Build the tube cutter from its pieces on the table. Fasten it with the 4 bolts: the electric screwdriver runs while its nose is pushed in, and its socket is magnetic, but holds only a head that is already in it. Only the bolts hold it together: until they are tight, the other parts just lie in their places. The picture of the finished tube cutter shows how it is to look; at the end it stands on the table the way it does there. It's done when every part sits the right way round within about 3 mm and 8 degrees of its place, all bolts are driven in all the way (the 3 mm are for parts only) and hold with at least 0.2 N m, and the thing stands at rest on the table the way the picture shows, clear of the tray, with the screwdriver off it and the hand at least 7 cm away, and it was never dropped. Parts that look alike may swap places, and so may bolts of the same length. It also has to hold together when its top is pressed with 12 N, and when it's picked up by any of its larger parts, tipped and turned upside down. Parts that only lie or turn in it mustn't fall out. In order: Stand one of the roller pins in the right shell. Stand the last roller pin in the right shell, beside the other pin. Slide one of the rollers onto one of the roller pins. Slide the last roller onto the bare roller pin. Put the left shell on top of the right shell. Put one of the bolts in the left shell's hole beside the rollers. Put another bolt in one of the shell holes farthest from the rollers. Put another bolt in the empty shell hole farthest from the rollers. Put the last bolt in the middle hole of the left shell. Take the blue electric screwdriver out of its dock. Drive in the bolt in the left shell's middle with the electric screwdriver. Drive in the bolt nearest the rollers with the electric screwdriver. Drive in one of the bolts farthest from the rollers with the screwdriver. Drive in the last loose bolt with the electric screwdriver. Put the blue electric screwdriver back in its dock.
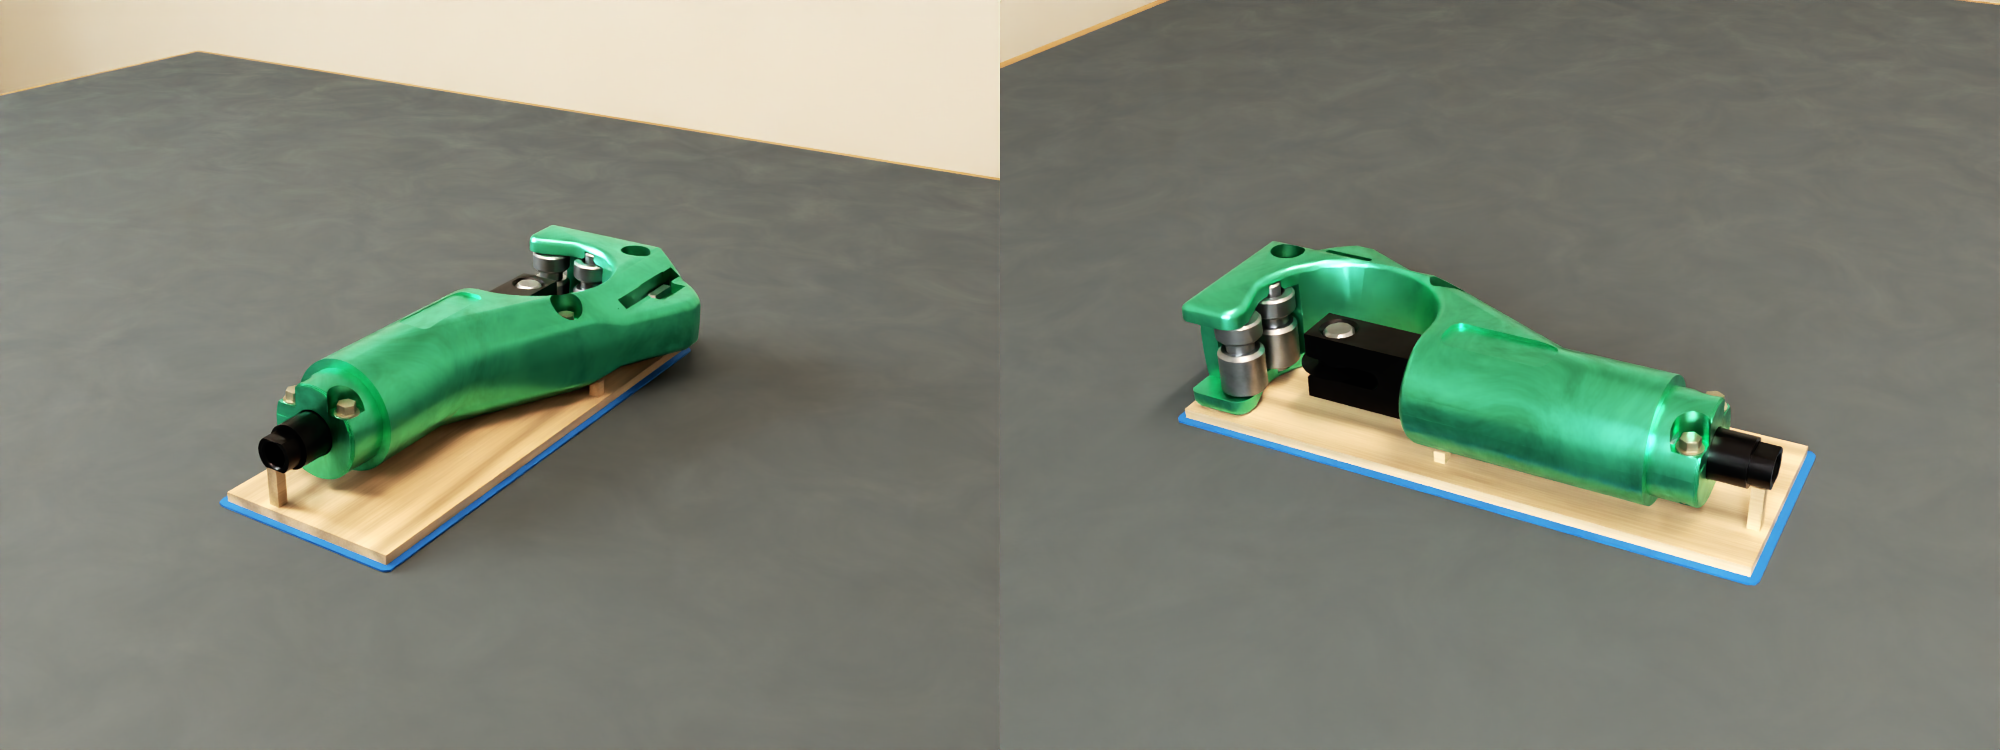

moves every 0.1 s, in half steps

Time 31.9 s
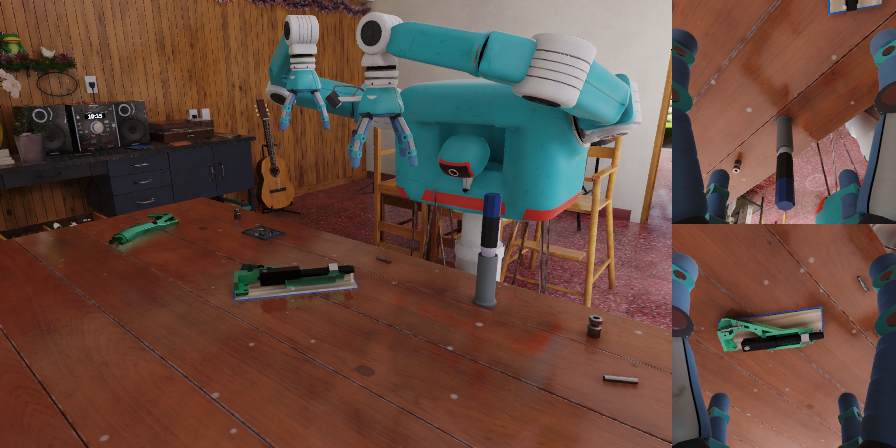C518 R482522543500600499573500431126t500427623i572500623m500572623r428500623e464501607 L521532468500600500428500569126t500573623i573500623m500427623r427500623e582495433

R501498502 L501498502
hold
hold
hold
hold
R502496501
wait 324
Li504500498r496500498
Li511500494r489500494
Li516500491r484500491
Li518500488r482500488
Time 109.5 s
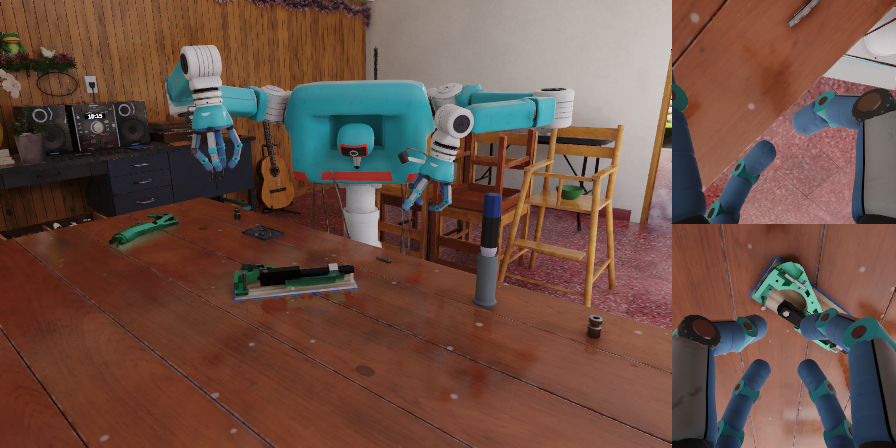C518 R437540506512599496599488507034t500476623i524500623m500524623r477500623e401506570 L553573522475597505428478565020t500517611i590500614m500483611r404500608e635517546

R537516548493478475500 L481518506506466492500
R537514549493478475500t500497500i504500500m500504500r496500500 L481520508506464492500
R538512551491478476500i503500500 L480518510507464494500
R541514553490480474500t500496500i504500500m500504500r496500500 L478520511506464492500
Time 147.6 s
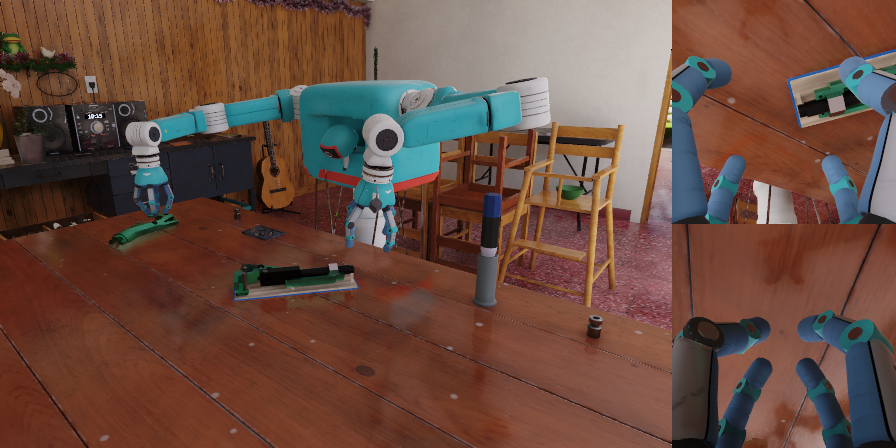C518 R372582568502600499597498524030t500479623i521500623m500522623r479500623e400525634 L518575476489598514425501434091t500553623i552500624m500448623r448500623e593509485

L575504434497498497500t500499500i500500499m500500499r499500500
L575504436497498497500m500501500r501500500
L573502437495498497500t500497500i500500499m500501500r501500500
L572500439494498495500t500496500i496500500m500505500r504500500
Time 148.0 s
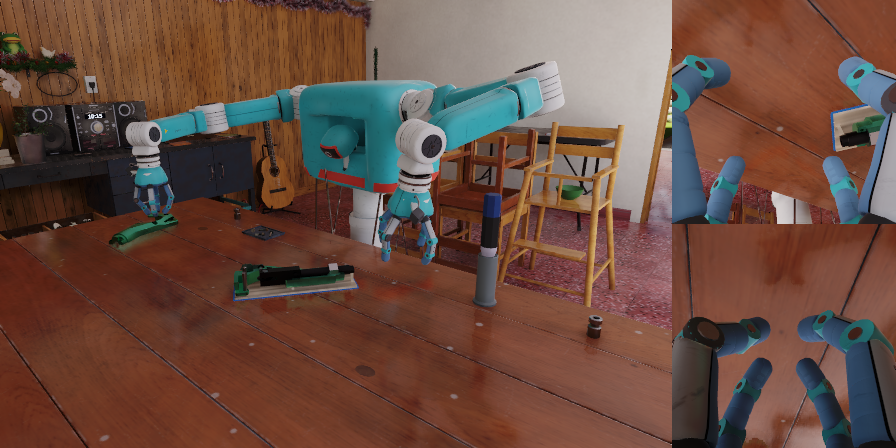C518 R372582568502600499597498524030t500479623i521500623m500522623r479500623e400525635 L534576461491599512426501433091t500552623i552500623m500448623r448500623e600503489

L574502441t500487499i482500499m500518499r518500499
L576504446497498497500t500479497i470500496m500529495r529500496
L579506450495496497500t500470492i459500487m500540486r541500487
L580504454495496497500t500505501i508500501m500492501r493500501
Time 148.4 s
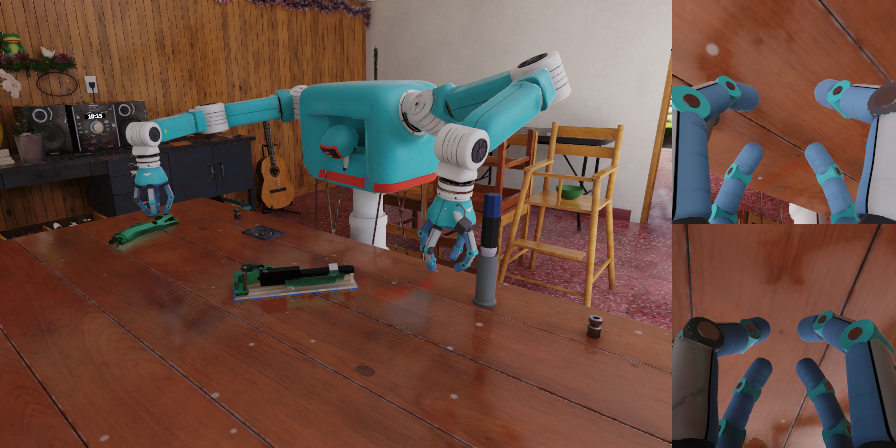C518 R372582568502600499597498524030t500479623i521500623m500522623r479500623e400525635 L549578450493599509427501432052t500535622i530500621m500470621r469500621e603499492

L583504457497498497500t500511503i517500504m500483505r484500504
L587504462497498497500t500514503i522500505m500478506r479500505
L588504468495498497500t500501500i506500501m500495501r495500500
L591502475494498495500t500499500i501500500m500499500r498500500
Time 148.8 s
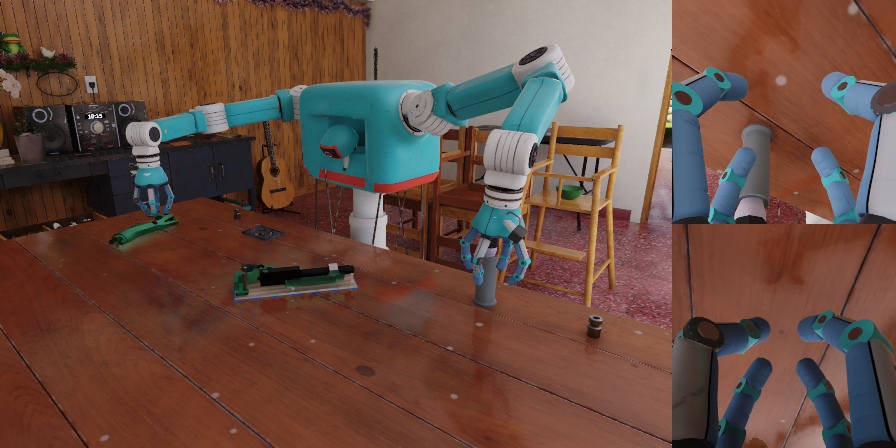C518 R372582568502600499597498523030t500479623i521500623m500522623r479500623e400525635 L570580440495600506429500430066t500540623i539500623m500461623r461500623e605496495

L592500479t500499500m500501500r501500500
L595500483497498497500t500498500i496500500m500504500r504500500
L597502490495496497500t500490498i485500497m500515497r515500497
L598502494495496497500t500482495i474500492m500526492r526500492
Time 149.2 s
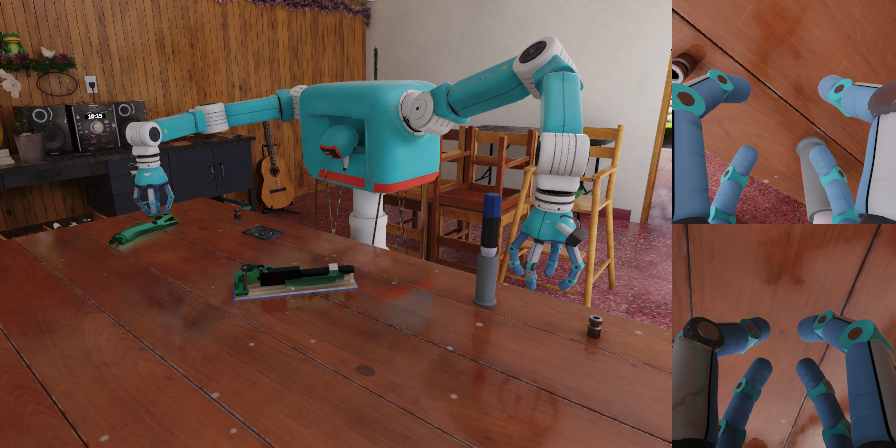C518 R372582568502600499597498523030t500479623i521500623m500522623r479500623e400525635 L588581436497600504430501429061t500538623i537500623m500463623r464500623e606493497

L598502494497498497500t500473490i464500484m500536483r536500483
L589512497497498497500t500504502i507500503m500492503r492500503
L575526501t500510505i516500507m500484507r484500507
L556536500498500499500t500514505i522500508m500478508r478500508
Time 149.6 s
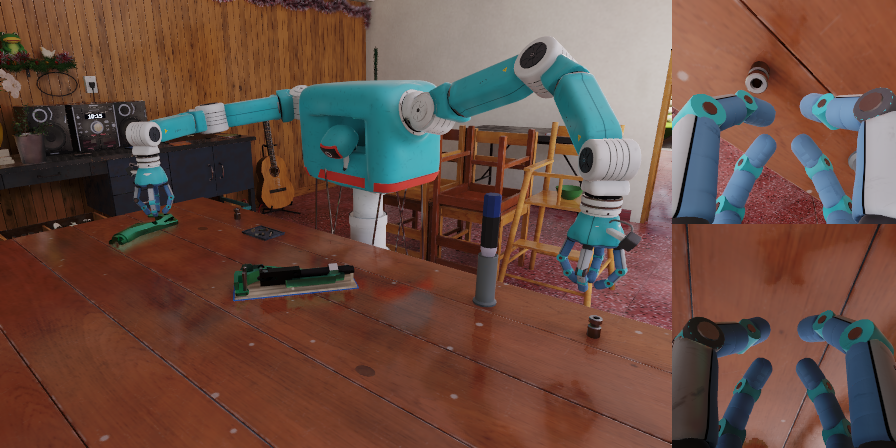C518 R372582568502600499597498524030t500479623i521500623m500522623r479500623e400525635 L610584435499600501431500427036t500527621i522500621m500478621r478500621e607494497

L534544501t500506502
L517542501r495500501
L506536500
L502522499
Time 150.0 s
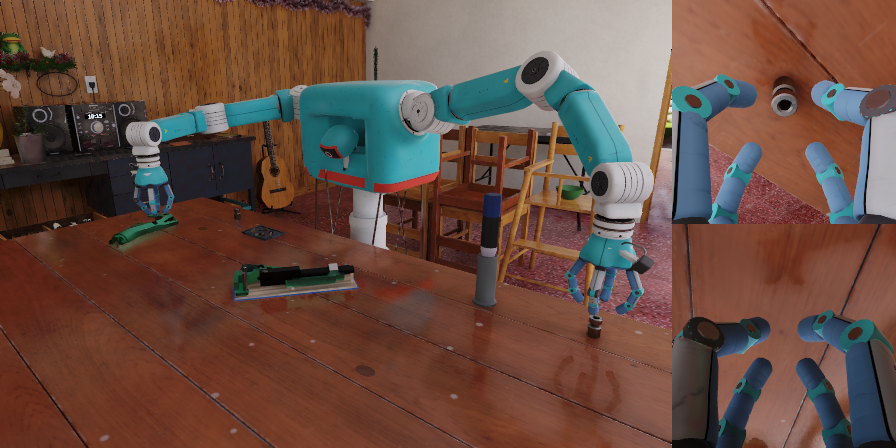C518 R372582568502600499597498524030t500479623i521500623m500522623r479500623e400525635 L615594435499600500431500428052t500533623i533500623m500468623r468500623e608501495

L501508502
hold
hold
hold
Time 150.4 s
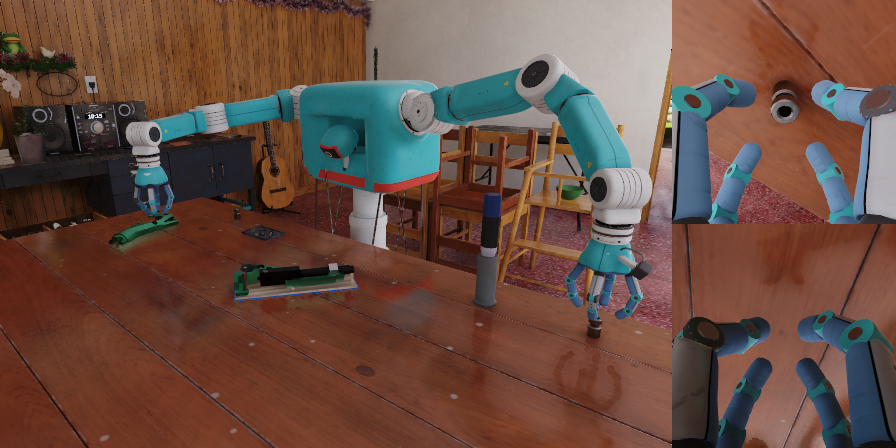C518 R372582568502600499597498523030t500479623i521500623m500522623r479500623e400525635 L615595435499600500431500428052t500533623i533500623m500467623r468500623e608501495

hold
hold
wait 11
L500502500
L498512501499500498500
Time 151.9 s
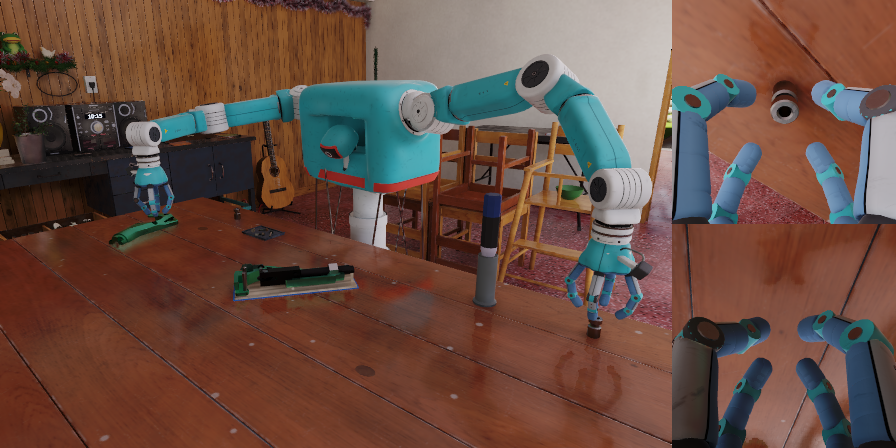C518 R372582568502600499597498523030t500479623i521500623m500522623r479500623e400525635 L615596435499600500431500428052t500533623i533500623m500467623r468500623e608502495

L499520502
L501524502
L501522502
L501518502
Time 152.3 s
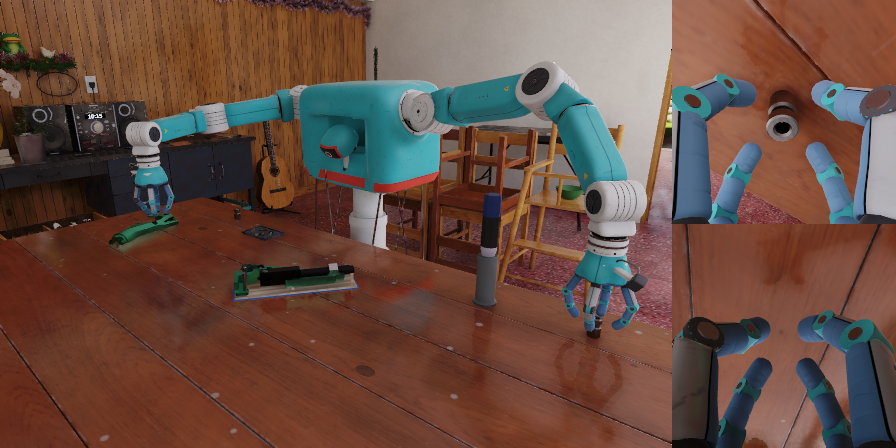C518 R372582568502600499597498523030t500479623i521500623m500522623r479500623e400525635 L615601435500600500431500428052t500533623i533500623m500467623r468500623e608505494

L502510501
L502504501
hold
hold
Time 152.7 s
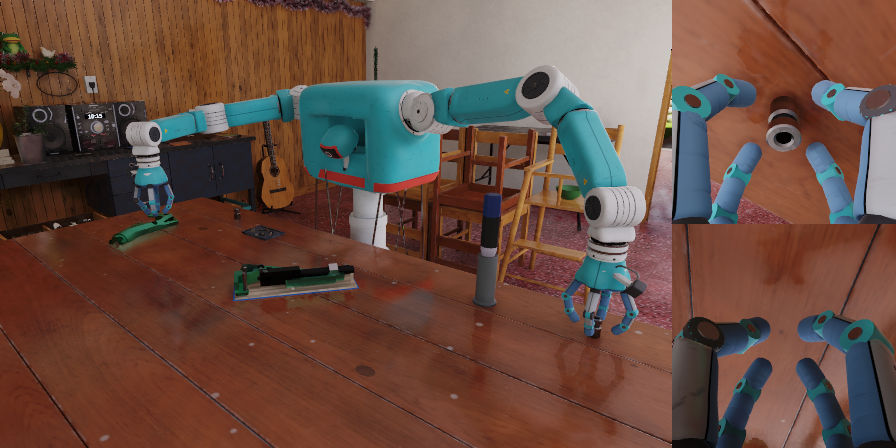C518 R372582568502600499597498523030t500479623i521500623m500522623r479500623e400525635 L615603435500600500431500428052t500533623i533500623m500467623r468500623e608507494

Lt500494500i496500500m500504500r505500500
hold
Lt500494500i496500500m500504500r505500500
Lt500494500i496500500m500504500r505500500
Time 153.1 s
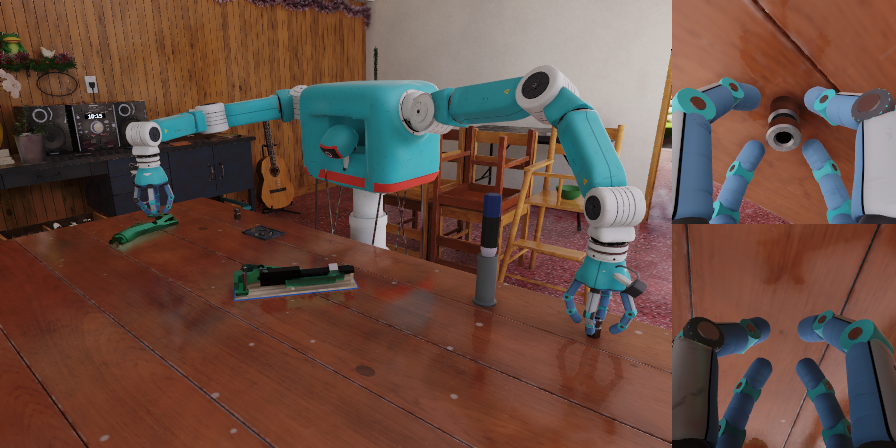C518 R372582568502600499597498523030t500479623i521500623m500522623r479500623e400525635 L615603435500600500431500428042t500526623i529500623m500471623r472500623e608507494

Lt500494500i496500500m500504500r505500500
Lt500494500i496500500m500504500r505500500
Lt500494500i496500500m500504500r505500500
Lt500494500i496500500m500504500r505500500
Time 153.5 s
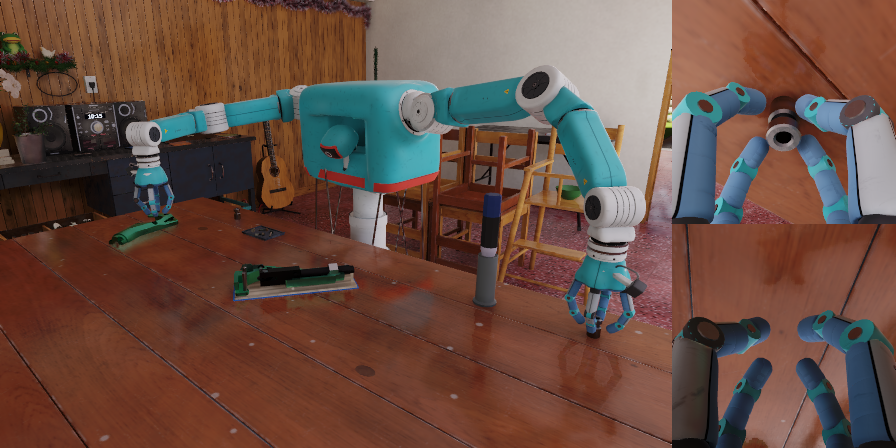C518 R372582568502600499597498523030t500479623i521500623m500522623r479500623e400525635 L615603435500600500431500428029t500519623i524500623m500476623r478500623e608507494

Lt500494500i496500500m500504500r505500500
Lt500494500i496500500m500504500r505500500
Lt500494500i496500500m500504500r505500500
Lt500500499i496500500m500504500r505500500
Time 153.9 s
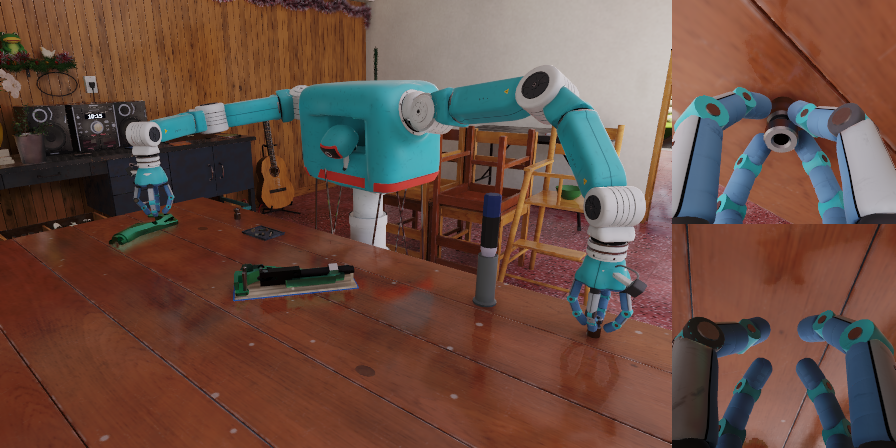C518 R372582568502600499597498523030t500479623i521500623m500522623r479500623e400525635 L615603435500600500431500428019t500513624i520500623m500480623r484500623e608507494

Lt500501499i496500500m500504500r505500500
Li496500500m500504500r506500499
Li495500500m500505500r501500500
Li495500500m500505500
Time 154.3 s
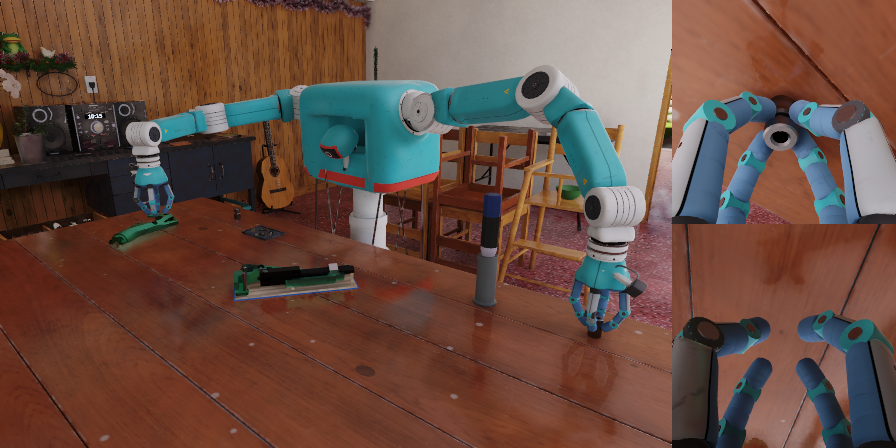C518 R372582568502600499597498523030t500479623i521500623m500522623r479500623e400525635 L615603435500600500431500428017t500514623i516500623m500484623r487500624e608507494

Li501500500m500503500
Lt500496498i495500497m500505497r507500497
Lt500493497i490500495m500509495r512500495
Lt500492496i488500494m500511494r513500493
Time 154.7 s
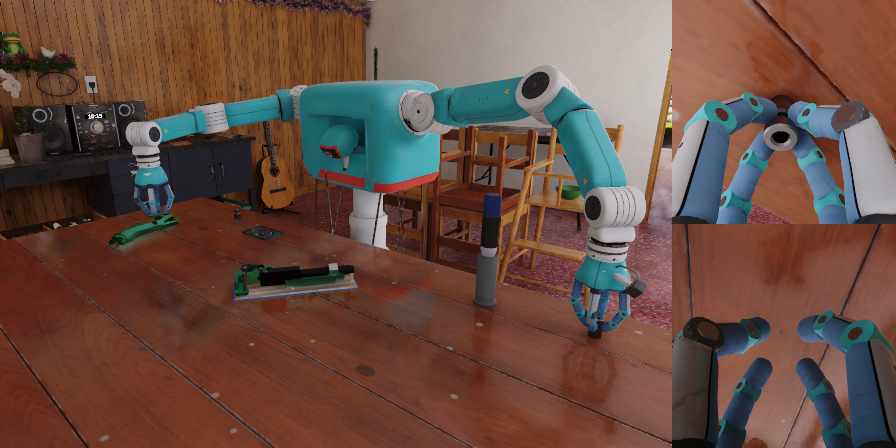C518 R372582568502600499597498523030t500479623i521500623m500522623r479500623e400525635 L615603435500600500431500428014t500513623i515500623m500486623r488500623e608507494

Lr511500494
hold
Lr510500495
hold
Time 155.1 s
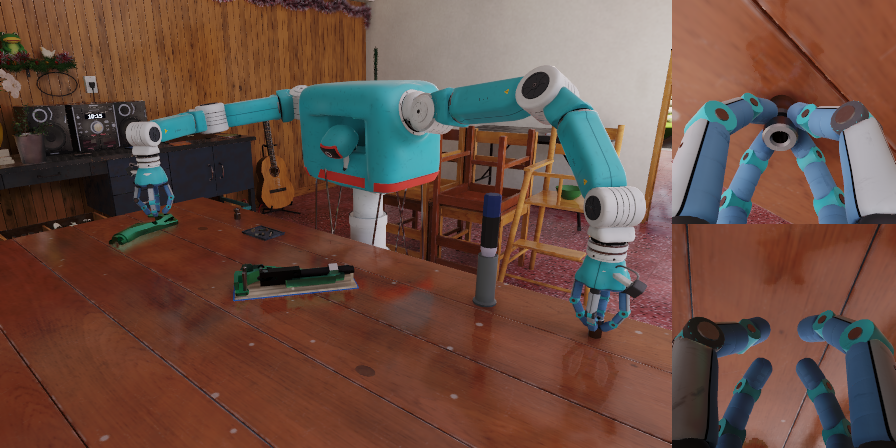C518 R372582568502600499597498523030t500479623i521500623m500522623r479500623e400525635 L615603435500600500431500428013t500513622i515500623m500486622r489500623e608507494

hold
Lm501510495
Lm501510495
Lm501510495
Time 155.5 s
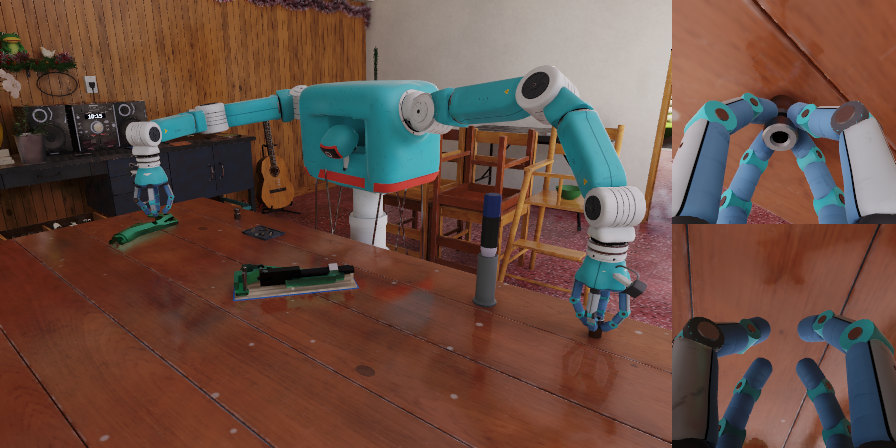C518 R372582568502600499597498524030t500479623i521500623m500522623r479500623e400525635 L615603435500600500431500428013t500513622i515500623m500486622r489500623e608507494

Lm501510495
L500484500m501510495
L502468499m501510495
L500444500m501510495
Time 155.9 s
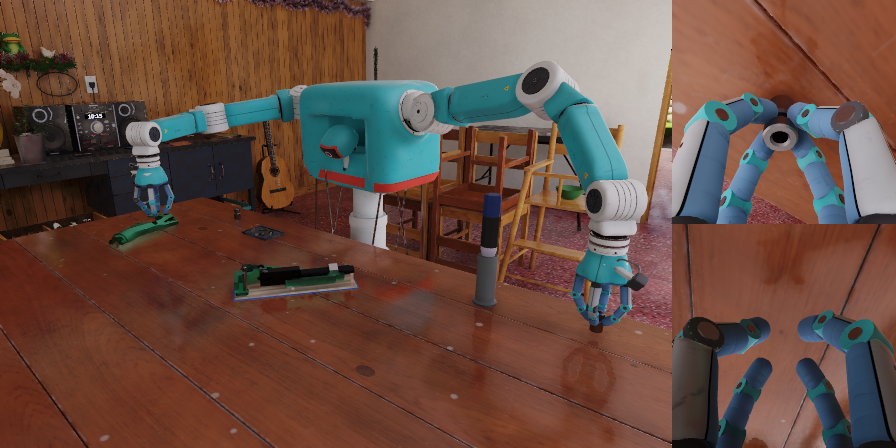C518 R372582568502600499597498524030t500479623i521500623m500522623r479500623e400525635 L615599435500600500431500428013t500513622i515500623m500486622r489500623e608505494

L499422502m501509495
L483418507m502509495
L463428515500498500500m502509495
L438450522m502509495
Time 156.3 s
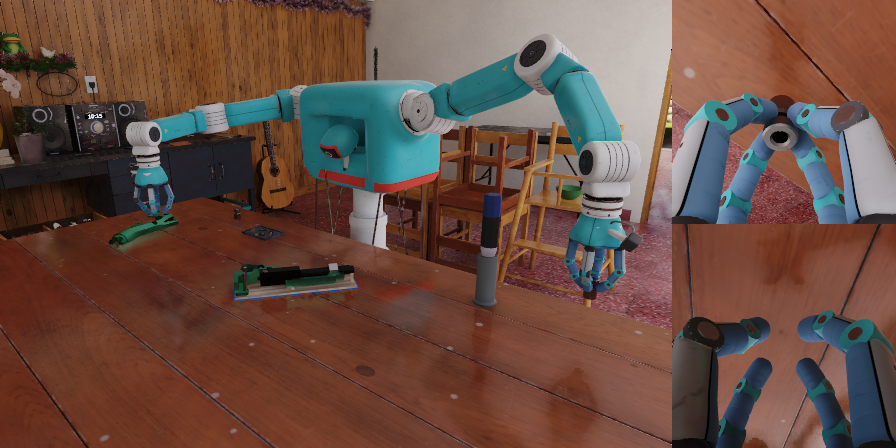C518 R372582568502600499597498524030t500479623i521500623m500522623r479500623e400525635 L609583437501600500432500427013t500513622i515500623m500487622r489500623e607492498

L420472526500498500500m502509496e501468516
L410488528500496500500m502509496
L406494528m502509496
L408498529502498499500m502509496
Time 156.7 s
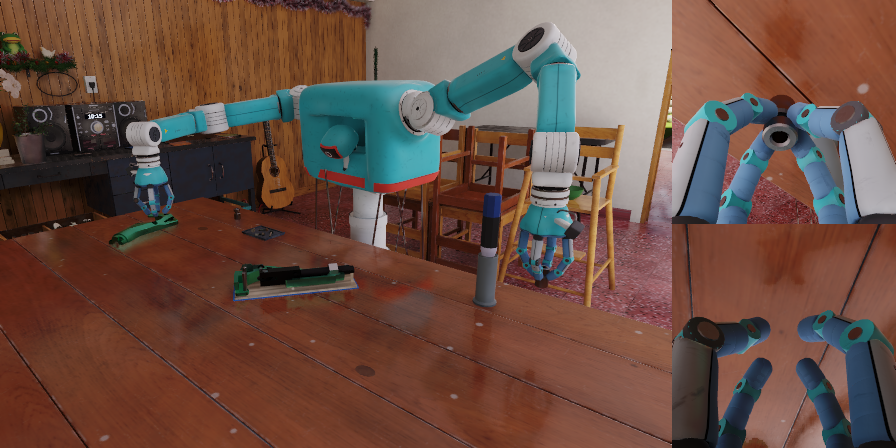C518 R372582568502600499597498523030t500479623i521500623m500522623r479500623e400525635 L589581443501600500433500426012t500513622i515500623m500487622r489500623e607487501

L408498527m502509496
L408496527501498502500m502509496
L408492527501496502500m502509495
L408490527500496500500m502509495
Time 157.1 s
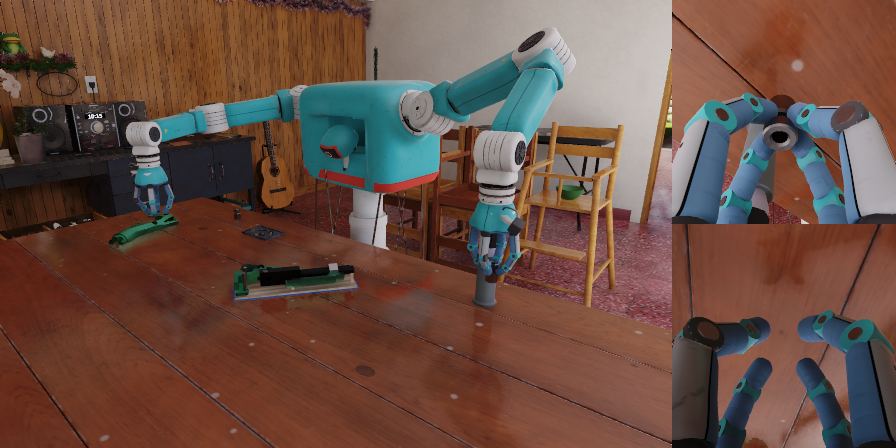C518 R372582568502600499597498524030t500479623i521500623m500522623r479500623e400525635 L568581449501600500434501425012t500513622i515500623m500487622r489500623e606489499

L409490525m503509496
L410494526500498500500m503508496
L407496530m503508496
L407496530500496500500m503509496r509500496
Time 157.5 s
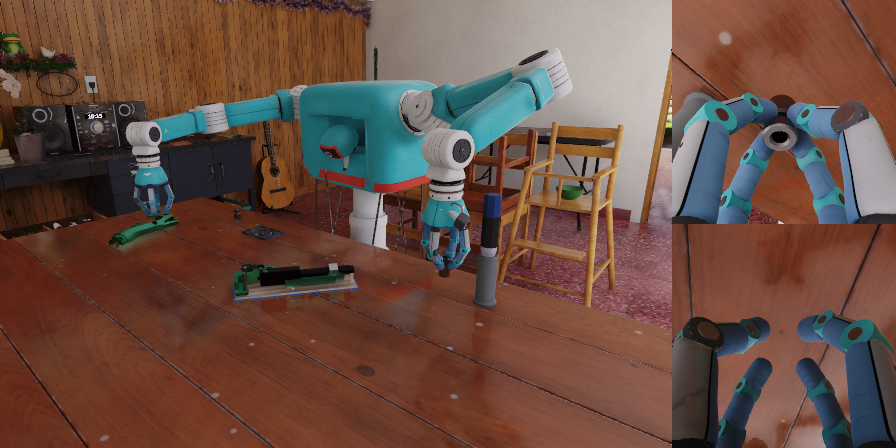C518 R372582568502600499597498523030t500479623i521500623m500522623r479500623e400525635 L547580455501600500436501424012t500513622i515500623m500487622r489500623e604498493

L407494525t501493497m503509496
L407494525t501493497m503509496
L408494527502498501500t501493497m503509495r509500495
L408494529500496500500m503509495
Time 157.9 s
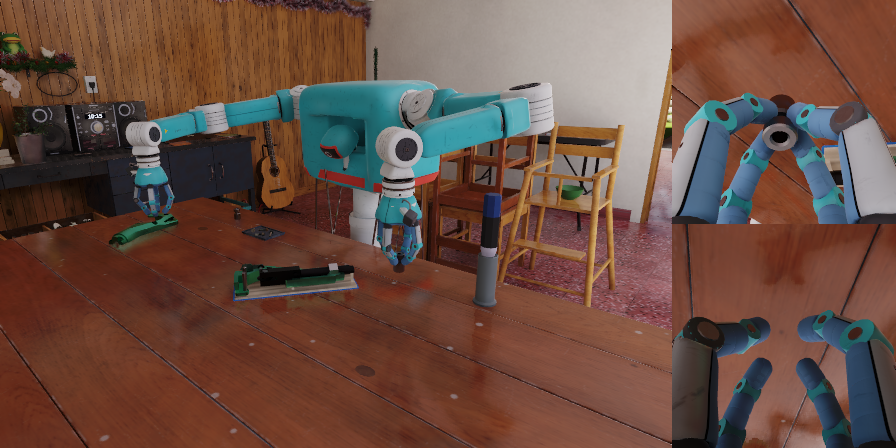C518 R372582568502600499597498523030t500479623i521500623m500522623r479500623e400525635 L526580460501600501437501422012t500512622i515500623m500487622r490500623e595513485

L407494530500496500500m503509495e431546470
L407496530m503508496
L408496529500498500500m503508496
L413498530m503508496r508500496
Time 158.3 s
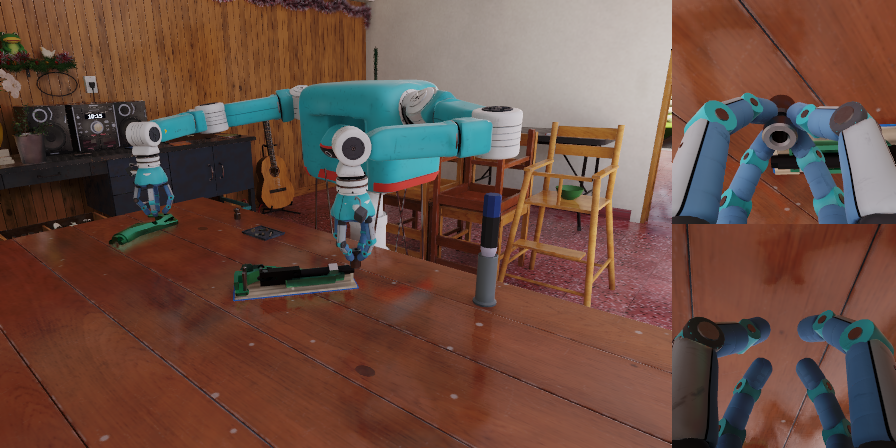C518 R372583568502600499597498523030t500479623i521500623m500522623r479500623e400525635 L506580467502600501439502421012t500512622i515500623m500487622r490500623e578523479

L413496530500498500500t501493496m503508496
L409496531t501493496m503508496
L408496529500498500500t501493496m504508496
L408496527500496500500t501494497m504508496
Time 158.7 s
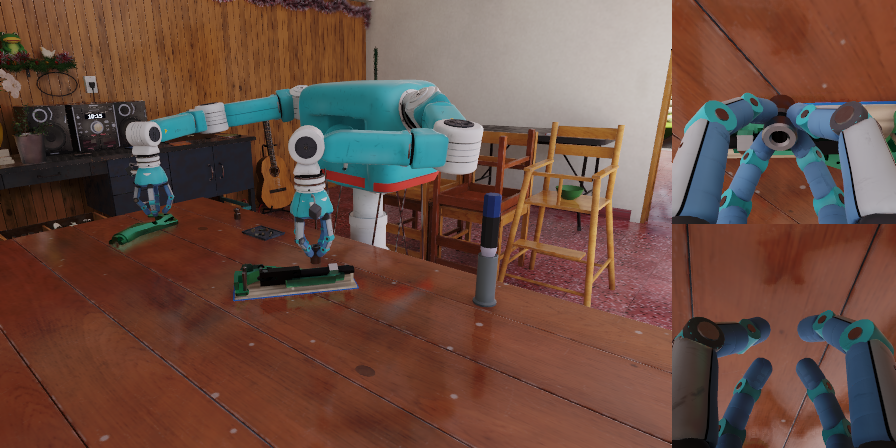C518 R372582568502600499597498524030t500479623i521500623m500522623r479500623e400524635 L485579473502600501440502420012t500512622i515500623m500487622r490500623e559529478

L410496526t501494497m504508496
L411496530499498502500t501493497m504508496
L410496533499498502500t501493497m504508496
L407496531500498500500t501493496m504508496
